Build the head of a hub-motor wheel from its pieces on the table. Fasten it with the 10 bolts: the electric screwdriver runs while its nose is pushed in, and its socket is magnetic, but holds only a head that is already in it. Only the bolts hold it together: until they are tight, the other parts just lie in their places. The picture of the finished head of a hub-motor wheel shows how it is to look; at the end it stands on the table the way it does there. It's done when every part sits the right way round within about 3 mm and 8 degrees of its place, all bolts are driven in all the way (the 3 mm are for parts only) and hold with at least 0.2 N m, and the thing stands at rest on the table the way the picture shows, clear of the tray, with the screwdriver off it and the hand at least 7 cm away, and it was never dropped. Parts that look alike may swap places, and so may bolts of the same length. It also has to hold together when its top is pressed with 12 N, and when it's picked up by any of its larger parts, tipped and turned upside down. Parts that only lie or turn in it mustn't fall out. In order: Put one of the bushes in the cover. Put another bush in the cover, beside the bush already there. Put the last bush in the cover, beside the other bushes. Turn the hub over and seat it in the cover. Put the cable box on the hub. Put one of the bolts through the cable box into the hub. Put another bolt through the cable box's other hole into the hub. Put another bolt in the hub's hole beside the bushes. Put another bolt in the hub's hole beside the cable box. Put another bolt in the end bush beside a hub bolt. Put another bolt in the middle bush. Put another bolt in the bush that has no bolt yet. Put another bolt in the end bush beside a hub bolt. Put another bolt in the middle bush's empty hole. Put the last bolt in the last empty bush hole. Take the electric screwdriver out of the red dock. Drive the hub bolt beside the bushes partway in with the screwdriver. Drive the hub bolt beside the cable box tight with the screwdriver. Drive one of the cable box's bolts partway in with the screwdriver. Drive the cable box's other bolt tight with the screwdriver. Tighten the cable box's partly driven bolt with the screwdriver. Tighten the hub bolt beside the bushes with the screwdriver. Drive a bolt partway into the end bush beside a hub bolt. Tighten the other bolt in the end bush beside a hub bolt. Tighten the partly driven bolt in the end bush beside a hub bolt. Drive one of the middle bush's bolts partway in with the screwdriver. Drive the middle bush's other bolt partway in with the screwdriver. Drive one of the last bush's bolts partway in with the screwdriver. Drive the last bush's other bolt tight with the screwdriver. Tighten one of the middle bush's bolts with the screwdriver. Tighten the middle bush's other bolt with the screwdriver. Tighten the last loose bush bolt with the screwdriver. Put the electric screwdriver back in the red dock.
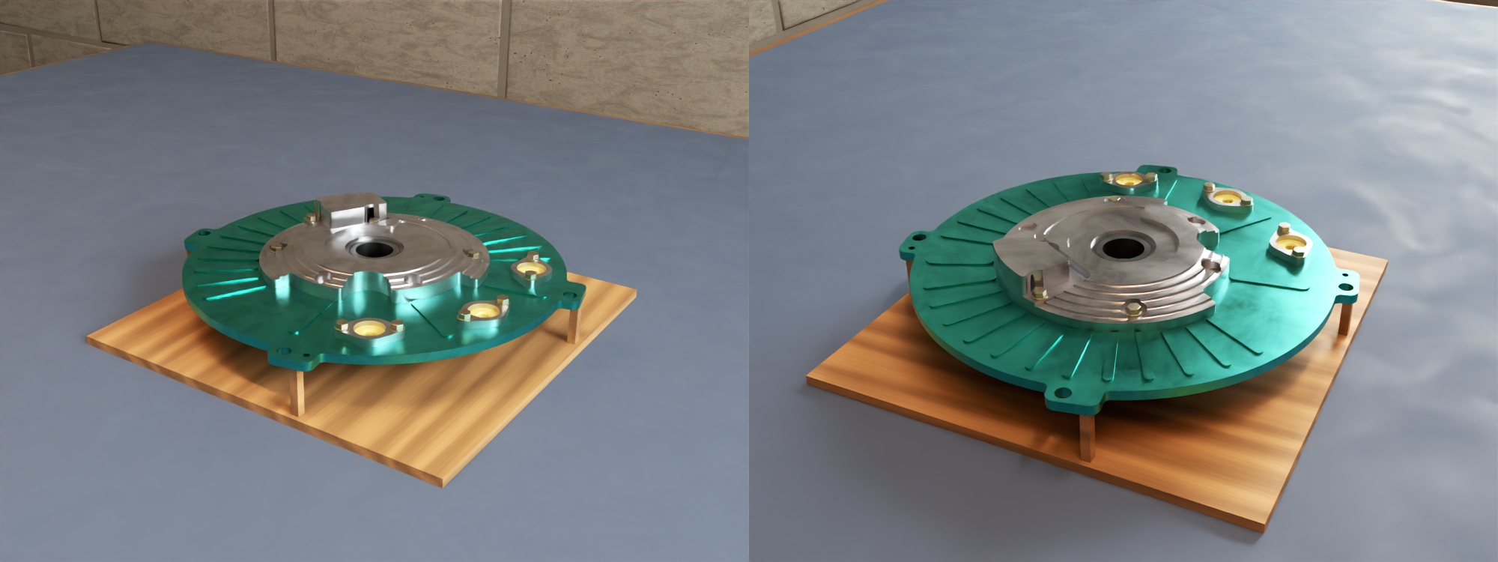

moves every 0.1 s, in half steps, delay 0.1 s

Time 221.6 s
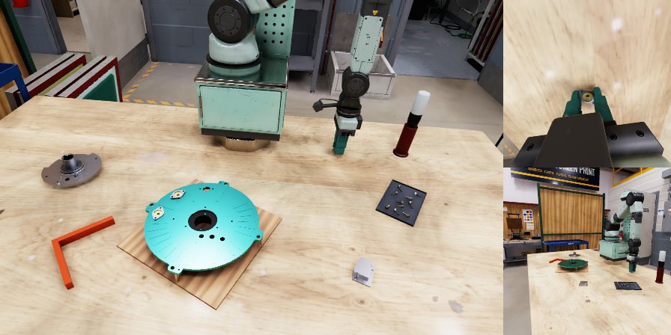C538 R573643459500600501492501400026e566503460

R501462488
R498448466500502500500
R497442442500506500500
R495440422500510500500
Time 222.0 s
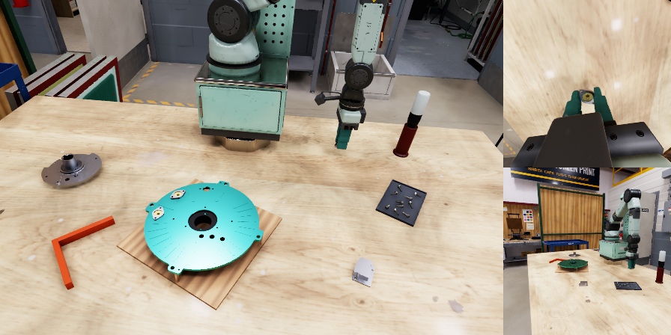C538 R573635454500600500491500400025e561497459

R493444410500510500500
R484448405500510500500
R468458408500510502500
R451468411500512502500
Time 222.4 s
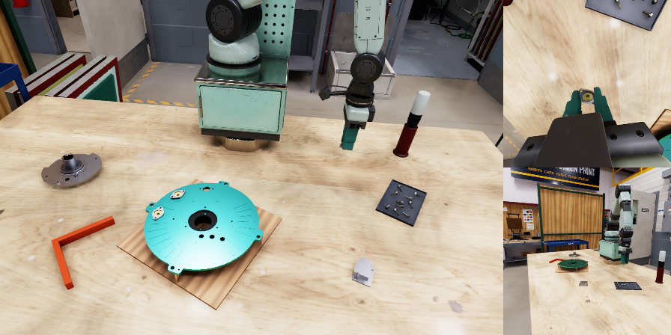C538 R570623434500600501483501401025e547487447

R435480420500510500500
R422490429498510500500
R416496435498510500500
R414500441500508500500
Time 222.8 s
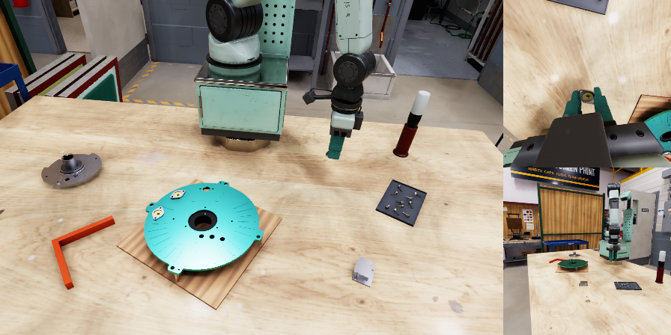C538 R555619418500600501476501403025e534484437

R410502441500508500500
R410502441500508502500
R408500439500508502500
R410498441500508500500
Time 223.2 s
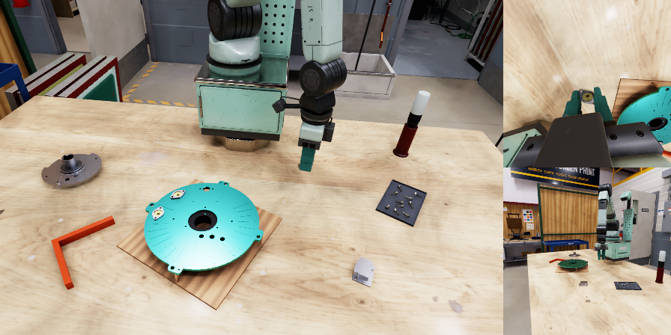C538 R535619405500600501470501405025e520483427

R408500441498510500500
R408502443498510500500
R405504450500510500500
R402508464500510502500
